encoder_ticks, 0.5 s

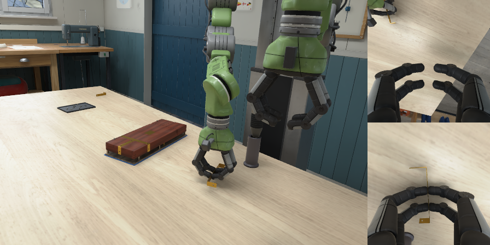R joints -45 16 54 13 31 -100 140, 447 167 14, 0 0 -100, 44 -90 0, 0, tips 18 -7 130, 18 5 130, -18 6 130, -18 -6 130. L joints 25 22 76 14 60 -148 -34, 555 419 260, 0 0 -100, -35 94 0, 16, tips 19 16 130, 18 -16 131, -18 -16 131, -18 16 130. Torso joints 696. Base. Camera 1007 680 423, -62 -72 -32, -77 64 5
1537,2228,2668,2197,2396,908,3637,0,18,-7,130,18,5,130,-18,6,130,-18,-6,130,2331,2303,2918,2206,2729,365,1656,16,19,16,130,18,-16,131,-18,-16,131,-18,16,130,696,0,0,2048

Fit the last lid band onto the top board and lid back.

1537,2197,2704,2223,2405,881,3621,0,18,-5,128,18,1,128,-18,0,126,-18,-1,128,2331,2304,2921,2203,2732,362,1658,15,19,15,130,18,-16,131,-18,-16,131,-18,15,130,694,0,0,2048
